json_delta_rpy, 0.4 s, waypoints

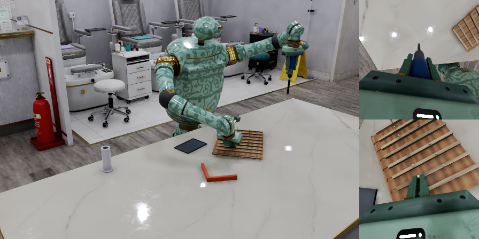R 536 -143 33, -28 59 -76, 91 41 -1, 6. L 465 359 333, 0 0 -100, -33 -94 0, 34. Base. Camera 1645 -1312 816, -74 56 -38, 60 80 0

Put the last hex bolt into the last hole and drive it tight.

{"right": {"position": {"x": -0.4, "y": 0.4, "z": -1.6}, "rotation": {"roll": 0.0, "pitch": 0.1, "yaw": 0.1}, "grip": 0.00}, "left": {"position": {"x": -0.2, "y": -0.1, "z": 1.0}, "grip": 0.00}, "base": {"forward": 0.1, "left": 0.0, "turn_left": 0.0}}
